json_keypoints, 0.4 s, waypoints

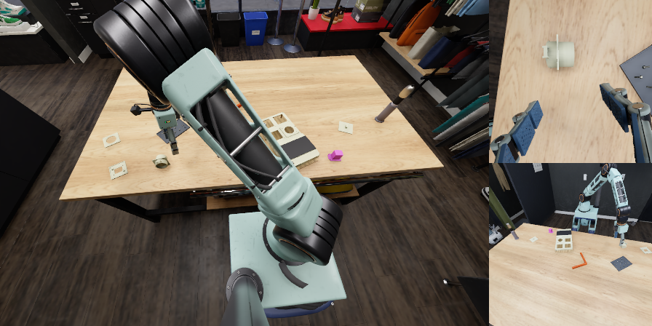R 434 399 870, -10 18 -98, 91 42 -1, 87. Base. Camera -14 129 1426, 50 -5 -87, -9 -100 0
{"arm": {"points": [445.7, 376.9, 987.6, 385.4, 376.4, 870.7, 482.8, 421.8, 869.7]}, "base": [0.0, 0.0, 0.000]}

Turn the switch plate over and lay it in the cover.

{"arm": {"points": [451.4, 444.7, 958.3, 370.9, 488.6, 864.1, 468.3, 534.1, 863.4]}, "base": [0.0, -0.1, 0.000]}
